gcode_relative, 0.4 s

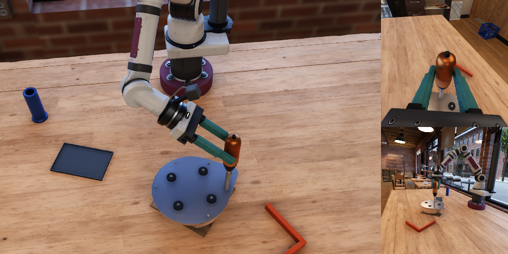R 455 47 219, 37 79 -49, 91 -43 1, 35. Camera 985 -111 954, -64 8 -77, 12 99 0

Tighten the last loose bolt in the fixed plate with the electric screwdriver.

G91 G1 X0.1 Y0.0 Z-0.7 A0.0 B0.0 C0.0 S25.5
